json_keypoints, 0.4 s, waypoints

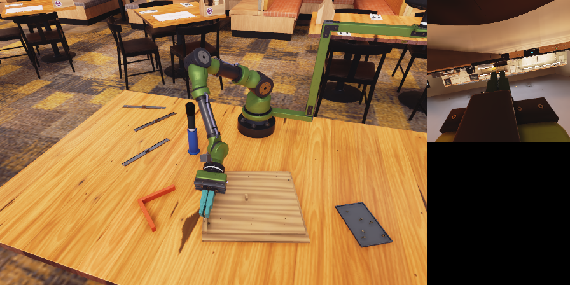R 573 -40 68, 94 11 -32, -12 99 -1, 6. Camera 1059 164 720, -75 -26 -60, -31 95 -2
{"arm": {"points": [459.8, -53.2, 106.3, 574.5, -53.1, 68.6, 571.4, -27.1, 68.3]}}

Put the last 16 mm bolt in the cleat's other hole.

{"arm": {"points": [460.5, -52.6, 99.1, 574.7, -49.2, 61.1, 572.3, -29.4, 61.1]}}
